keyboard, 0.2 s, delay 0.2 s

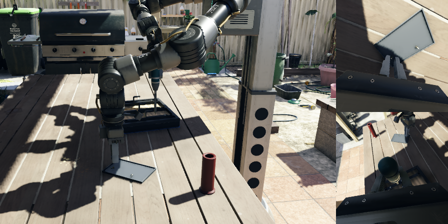R -47 316 1317, 5 64 -76, -100 0 -7, 36. L -165 501 939, 0 100 0, 29 0 -96, 13. Base. Camera 543, 1 34 94, 100 -2 0

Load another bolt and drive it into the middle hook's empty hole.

R> f3 x10 L> f8
